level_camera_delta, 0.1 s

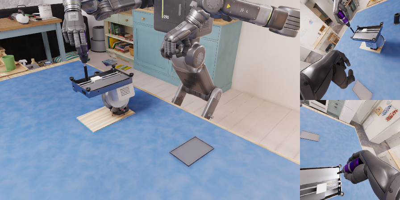R -249 281 885, 5 100 2, 18 1 -98, 28, tips 16 27 125, 24 69 125, 6 69 125, -10 43 56, -22 42 51. L 89 300 844, 0 100 0, 99 0 17, 3, tips 18 -33 106, 18 -60 108, 7 -43 74, -10 -40 66, -22 -39 59. Base. Camera 621, 0 49 87, 100 0 0

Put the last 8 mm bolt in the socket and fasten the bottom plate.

R499504500500500500485t502533487i498484495m500484493r500500500l500500500 L500500500500500500499t500500500i500501500m499500500r500500499l500500500 B500500500
